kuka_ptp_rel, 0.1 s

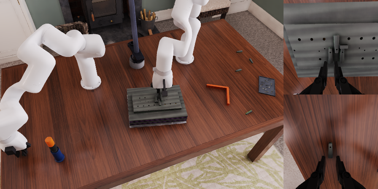R joints -16 38 -37 105 31 47 119, 430 -753 801, 1 0 -100, 15 99 0, 26. L joints 67 4 -21 131 2 45 29, 369 9 886, 0 0 -100, -27 -96 0, 16. Camera 1114 -387 1861, -60 23 -77, 35 94 1

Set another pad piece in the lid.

R: PTP_REL {A1 0.28, A2 0.44, A3 -0.25, A4 -0.32, A5 -0.51, A6 0.09, A7 0.55}
